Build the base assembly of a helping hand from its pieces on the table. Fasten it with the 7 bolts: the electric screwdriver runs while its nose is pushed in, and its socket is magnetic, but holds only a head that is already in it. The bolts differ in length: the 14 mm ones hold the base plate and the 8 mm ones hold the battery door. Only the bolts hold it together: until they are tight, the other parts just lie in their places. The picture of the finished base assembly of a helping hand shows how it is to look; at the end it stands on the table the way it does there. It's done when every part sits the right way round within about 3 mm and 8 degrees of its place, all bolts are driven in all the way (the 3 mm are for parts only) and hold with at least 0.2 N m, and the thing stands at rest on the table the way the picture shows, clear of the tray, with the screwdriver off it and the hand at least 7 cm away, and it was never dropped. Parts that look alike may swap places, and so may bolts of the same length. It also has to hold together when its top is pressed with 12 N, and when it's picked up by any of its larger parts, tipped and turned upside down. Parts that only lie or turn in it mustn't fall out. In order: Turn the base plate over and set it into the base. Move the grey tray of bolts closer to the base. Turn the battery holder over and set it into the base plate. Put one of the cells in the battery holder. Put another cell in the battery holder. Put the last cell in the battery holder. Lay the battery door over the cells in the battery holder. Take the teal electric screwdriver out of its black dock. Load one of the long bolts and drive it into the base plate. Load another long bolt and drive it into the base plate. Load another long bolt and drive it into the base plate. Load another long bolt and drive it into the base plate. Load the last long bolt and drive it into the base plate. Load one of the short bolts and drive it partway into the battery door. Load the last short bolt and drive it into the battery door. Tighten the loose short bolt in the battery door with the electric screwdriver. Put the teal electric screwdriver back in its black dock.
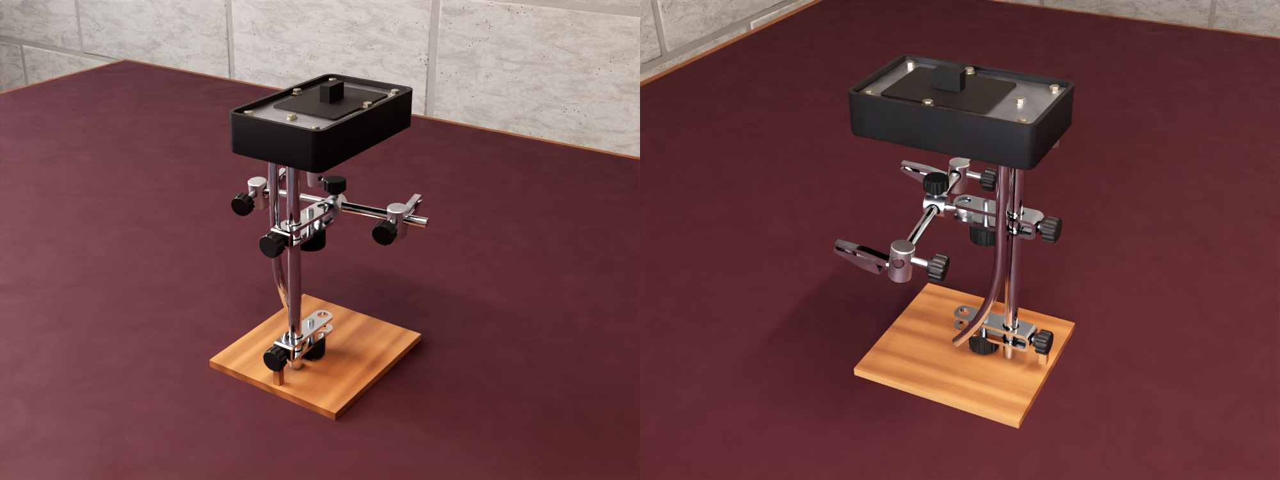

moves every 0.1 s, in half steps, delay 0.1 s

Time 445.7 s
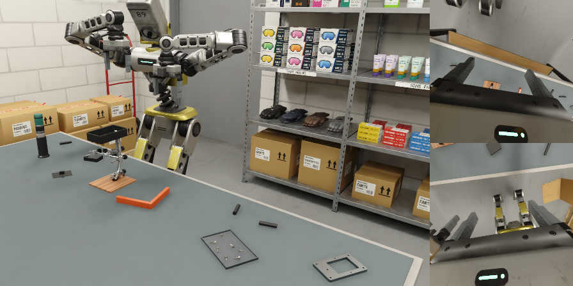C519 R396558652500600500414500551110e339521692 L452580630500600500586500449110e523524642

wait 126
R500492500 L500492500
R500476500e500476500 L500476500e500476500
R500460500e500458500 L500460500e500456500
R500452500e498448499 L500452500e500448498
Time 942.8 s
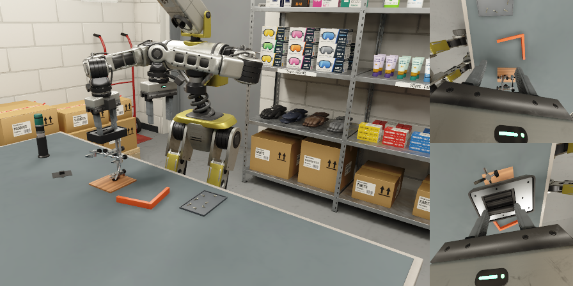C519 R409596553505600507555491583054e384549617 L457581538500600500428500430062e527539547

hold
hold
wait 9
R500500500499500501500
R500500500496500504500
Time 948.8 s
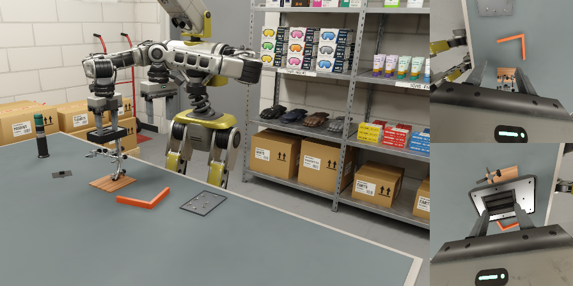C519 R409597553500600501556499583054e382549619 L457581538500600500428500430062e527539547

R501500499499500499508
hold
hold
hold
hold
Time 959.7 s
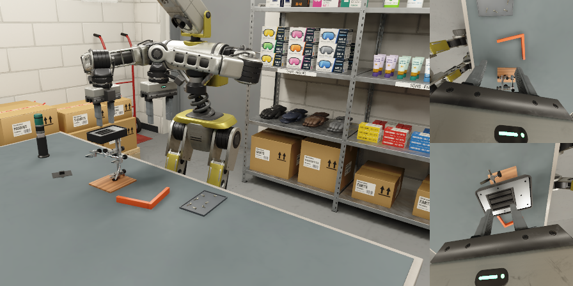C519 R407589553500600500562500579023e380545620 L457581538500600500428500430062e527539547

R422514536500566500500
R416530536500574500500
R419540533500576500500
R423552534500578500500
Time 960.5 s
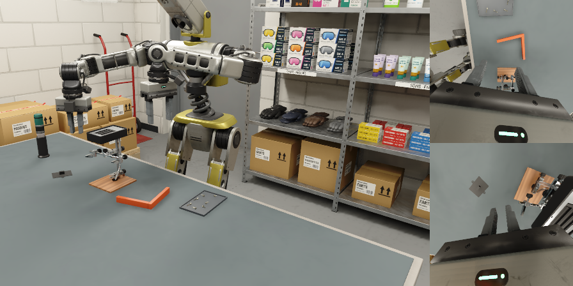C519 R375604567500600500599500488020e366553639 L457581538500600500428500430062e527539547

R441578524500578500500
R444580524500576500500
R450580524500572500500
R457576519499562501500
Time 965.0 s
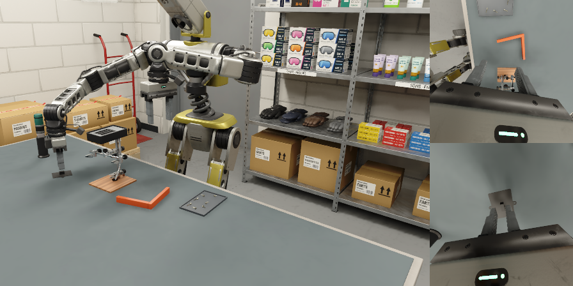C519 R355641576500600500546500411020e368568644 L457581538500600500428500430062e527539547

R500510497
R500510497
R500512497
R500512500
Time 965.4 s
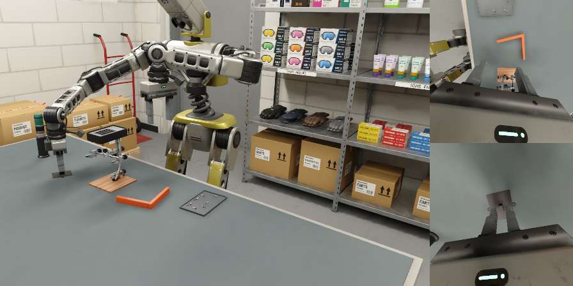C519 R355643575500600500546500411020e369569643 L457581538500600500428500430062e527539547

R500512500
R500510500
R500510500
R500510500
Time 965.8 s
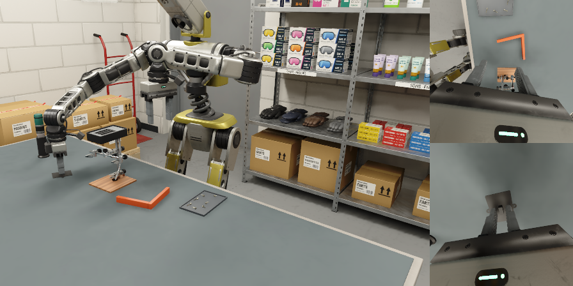C519 R355645575500600500546500411020e370570642 L457581538500600500428500430062e527539547

R500510500
R500510500
hold
R500500500
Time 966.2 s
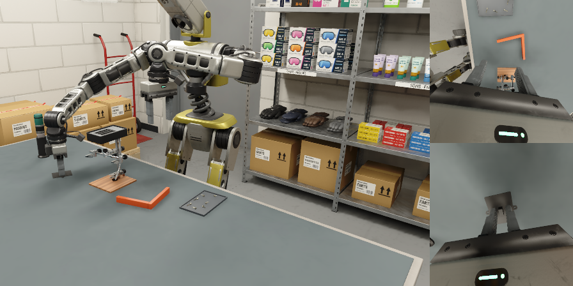C519 R355647575500600500546500411020e370571642 L457581538500600500428500430062e527539547

hold
hold
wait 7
R500500500500500500494
hold
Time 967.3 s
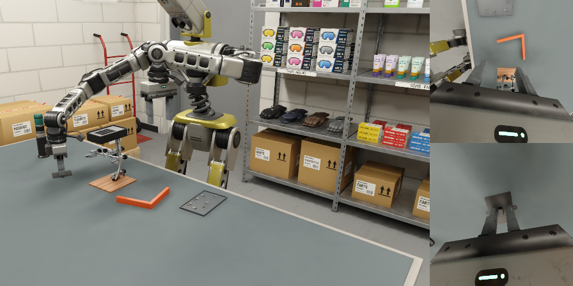C519 R355647575500600500546500411020e370571642 L457581538500600500428500430062e527539547

R500500500499500501495
hold
R500500500500500500497
hold
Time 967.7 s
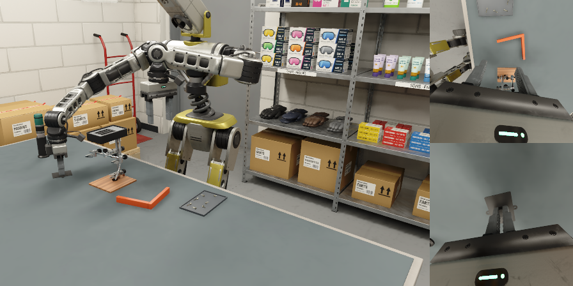C519 R355647575500600500546500411008e370571643 L457581538500600500428500430062e527539547

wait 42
R500498500
R500496500
R500486500
R500474500
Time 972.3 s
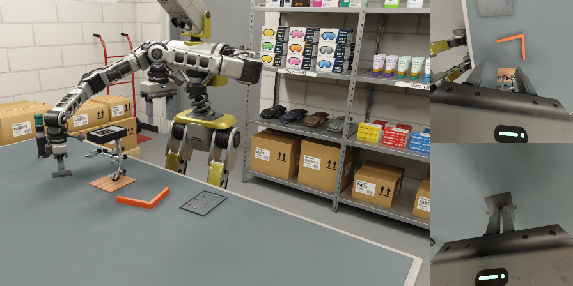C519 R355646575500600500546500411007e370571642 L457581538500600500428500430062e527539547

R504458499500498500500
R508446497501496501500
R515432493500492500500
R522424491500490500500
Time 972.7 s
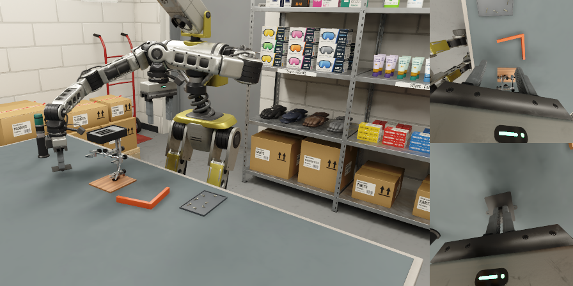C519 R356638575499600500547500412007e368567644 L457581538500600500428500430062e527539547

R528418488500488500500
R534416485501486499500
R535416484501484499500
R538416486500484500500
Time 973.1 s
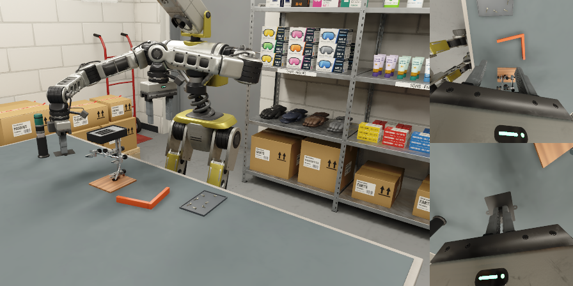C519 R361621572499600500555500416007e365561644 L457581538500600500428500430062e527539547

R541418486500484500500
R541418484500484500500
R546422481500484500500
R552426481500486500500
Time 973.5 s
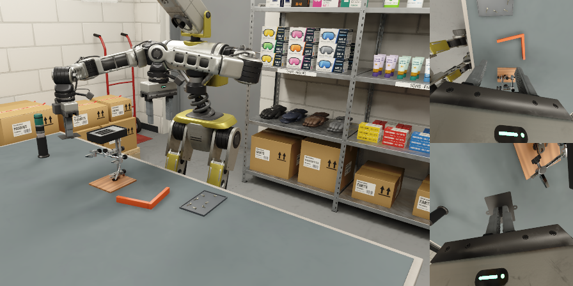C519 R370603569499600500565500424007e365554641 L457581538500600500428500430062e527539547

R556432479501486499500
R560438478501484499500
R567448473500484500500
R574460472500484500500e526468458
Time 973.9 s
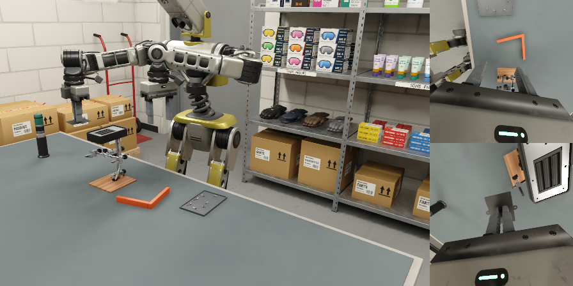C519 R381589565500600500573500431007e368548634 L457581538500600500428500430062e527539547

R579480470500486500500
R576500470500486500500
R567518473500488500500
R553530479500490500500
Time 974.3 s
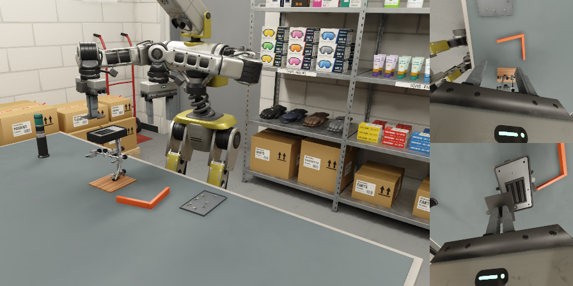C519 R398584558499600500580501440007e375544625 L457581538500600500428500430062e527540547

R535534487500492500500
R518532493
R507526498
R503516500
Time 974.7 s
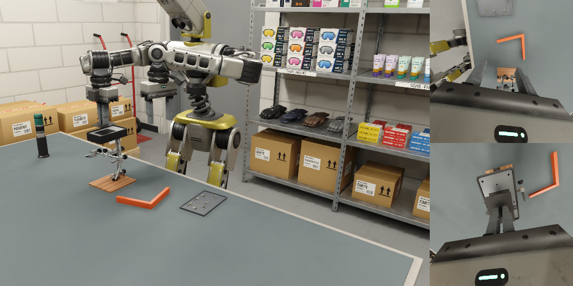C519 R406590555499600500583501445007e379547621 L457581538500600500428500430062e527540547

R500508500
hold
hold
hold
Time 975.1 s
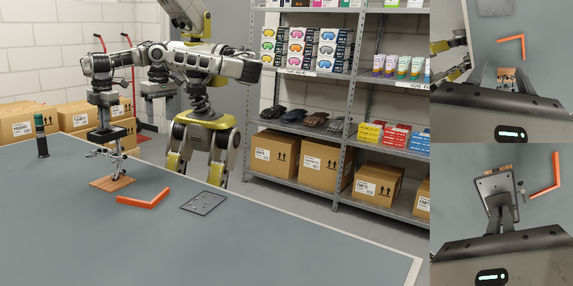C519 R406593555499600500583501444007e379548621 L457581538500600500428500430062e527540547

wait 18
R500504500
R500506500501498499500
hold
R500504500
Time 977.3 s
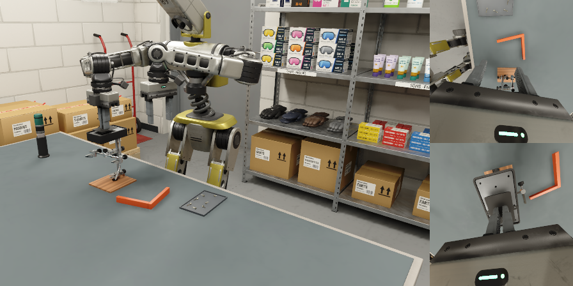C519 R406594555500600500584500445007e379549621 L457581538500600500428500430062e527540547

R499506501
R499508501
R500508500
R500506500
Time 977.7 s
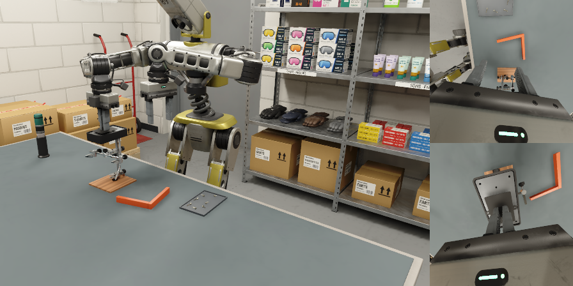C519 R406595555500600500584500445007e379549621 L457581538500600500428500430062e527540547

R500506500
R500506500
R500506500
hold
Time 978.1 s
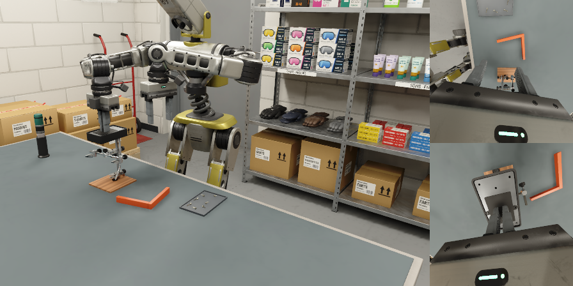C519 R406596555500600500584500445007e379550621 L457581538500600500428500430062e527540547

hold
hold
R500502500500500500500
hold
hold
hold
R500502500500500500500
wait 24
R500502500500500500511
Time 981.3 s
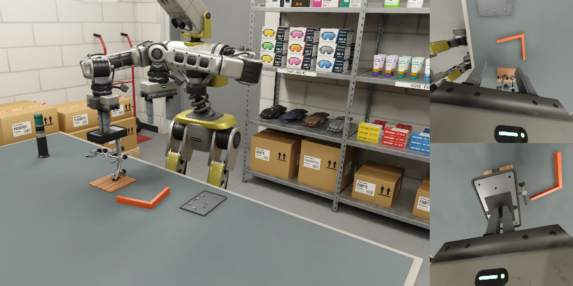C519 R406596555500600500584500445007e379550621 L457581538500600500428500430062e527540547

hold
hold
R500500500
R500496500
R500486500
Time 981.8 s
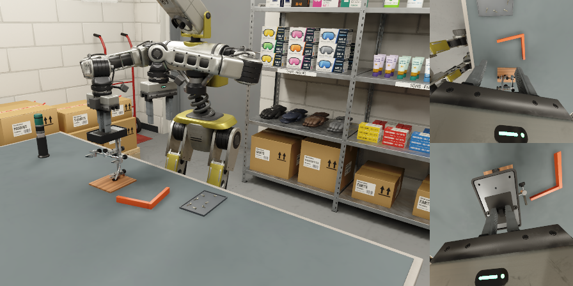C519 R406596555500600500584500445018e379550621 L457581538500600500428500430062e527540547

R501474499
R501470499
R500476500
R500484500
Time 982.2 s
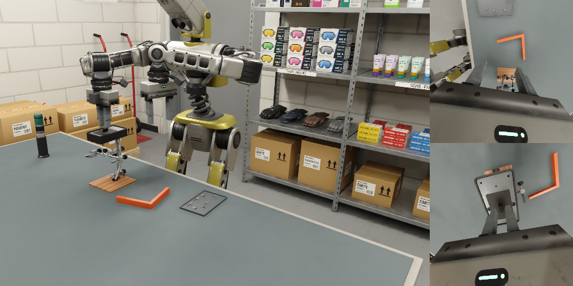C519 R406591555500600500584500445018e379548621 L457581538500600500428500430062e527540547

hold
hold
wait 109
R499498501
R496494504501496499500
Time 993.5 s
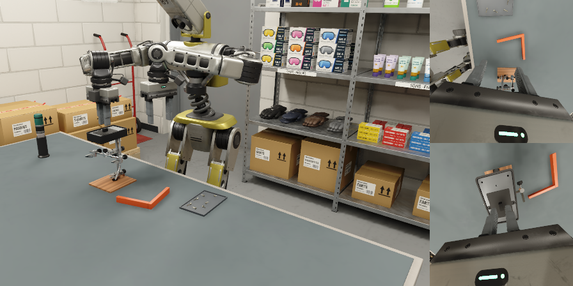C519 R406590555500600500584500445018e379547621 L457581538500600500428500430062e527540547

R485490510501488499540
R469490520500478500540
R454492533500464500536
R439496547500452500500
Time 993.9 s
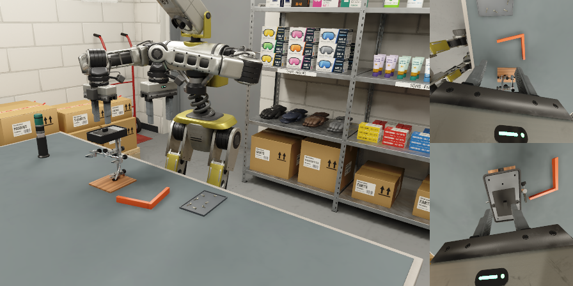C519 R403588557500600500588500453056e376546623 L457581538500600500428500430062e527540547

R428500555500444500500
R423502557500442500500
R423502557500440500500
R423502560501440501500
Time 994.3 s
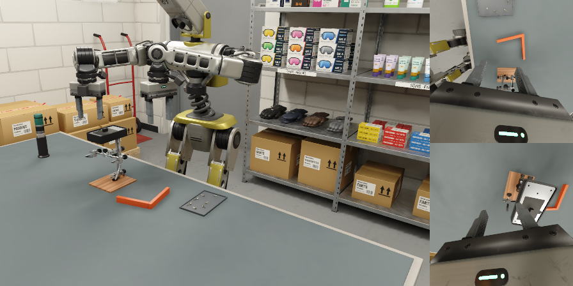C519 R388588568500600500599500489062e367546636 L457581538500600500428500430062e527540547

R423502560501440501500
R422502558500440500500
R421502557501438499500
R422502558503438500500
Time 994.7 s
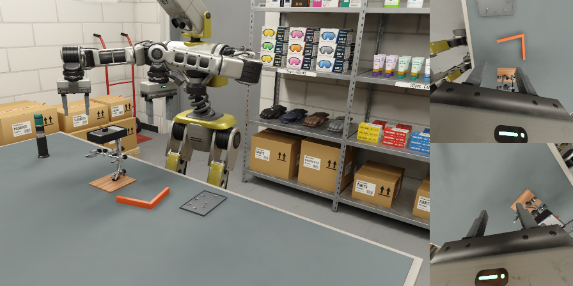C519 R372588581500600500594501533062e360546651 L457581538500600500428500430062e527540547

R425502558501440501500e486490564
R425504558500440500500
R422504558500438500500
R422504558500438500500
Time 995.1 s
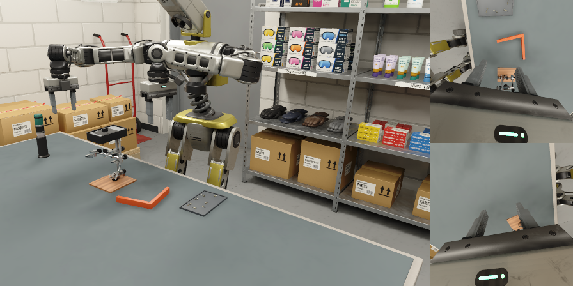C519 R356589593500600500571500571062e356545664 L457581538500600500428500430062e527539547

R423502557500440500500
R423502557500440500500
R421502557501440501500
R421502557501438501500
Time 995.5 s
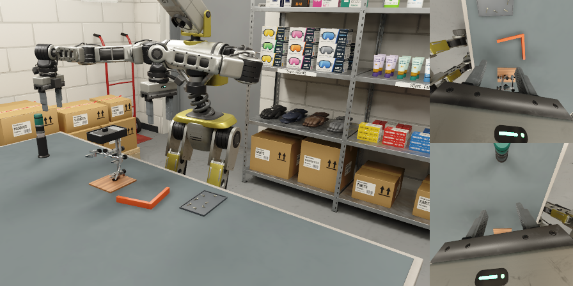C519 R339590605500600500533500594062e356544675 L457581538500600500428500430062e527539547

R423502557500440500500
R429504554499444501500
R440508545499452501500
R457514533501464501500
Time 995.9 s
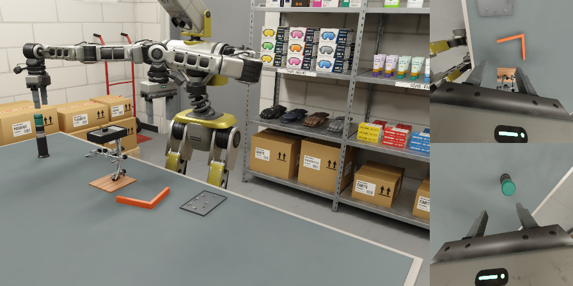C519 R323590617500600500491500600062e356543681 L457581538500600500428500430062e527539547

R472516520501478501500
R487516510500490500500
R497510503
hold
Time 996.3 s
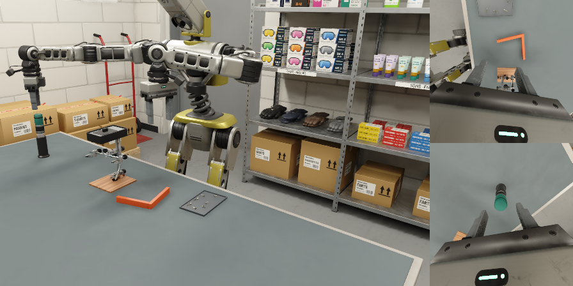C519 R316593622500600500473500596062e356544683 L457581538500600500428500430062e527539547

hold
hold
R500500500
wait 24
R501506499
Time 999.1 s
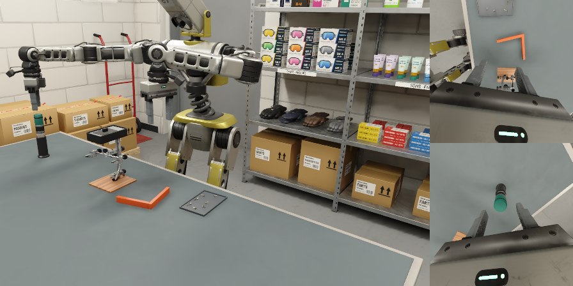C519 R316594622500600500473500596062e356544683 L457581538500600500428500430062e527539547

R503514497
R503528497
R501542499
R501554499
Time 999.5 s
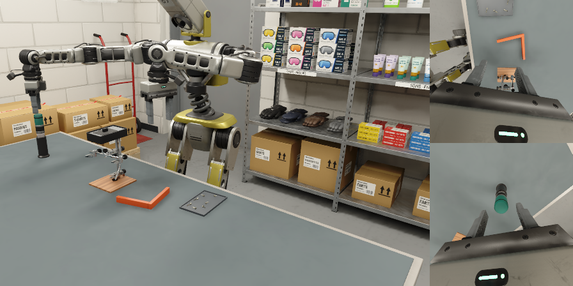C519 R317598622500600500473500596062e356545683 L457581538500600500428500430062e527539547

R501558501
R501560501
R499558501
R500550500
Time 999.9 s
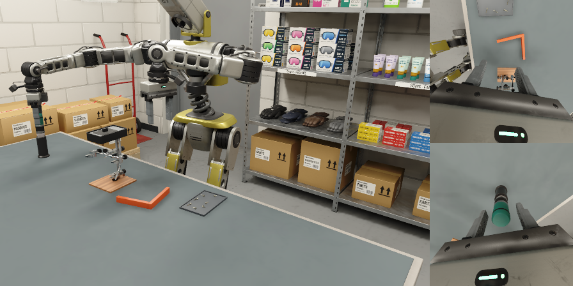C519 R317610622500600500473500596062e356548682 L457581538500600500428500430062e527539547

R500538500
R500526500
R499520501
R500512500
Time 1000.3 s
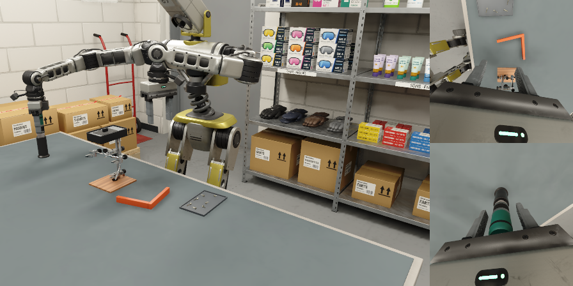C519 R317618622500600500473500596062e357550681 L457581538500600500428500430062e527539547

R500504500
hold
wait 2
R500500500500500500460
R500500500500500500460
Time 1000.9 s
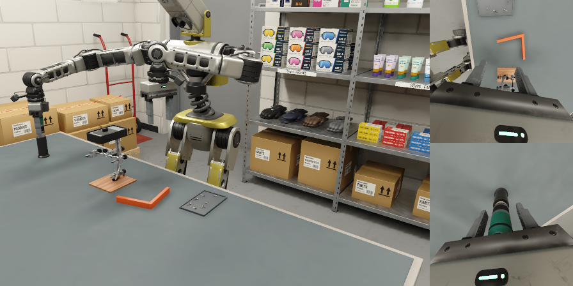C519 R317619622500600500473500596062e357551681 L457581538500600500428500430062e527539547

R500500500500500500460
R499500501501500501466
hold
hold
